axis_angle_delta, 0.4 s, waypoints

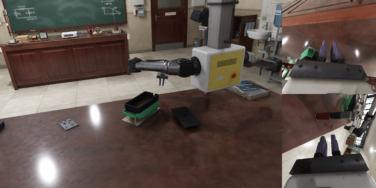R 276 -289 182, -17 85 -50, -10 49 87, 15. L 396 231 99, -19 24 -95, -49 -87 -12, 14. Base. Camera -1137 986 779, 86 -31 -41, -37 -93 -6

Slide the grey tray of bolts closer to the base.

right position: 0.0 0.0 0.0; rotation: 0.02 0.40 0.92 0.1
left position: -3.7 15.1 -0.1; rotation: 0.42 0.53 -0.74 10.3
base: 0.0 0.0 0.0
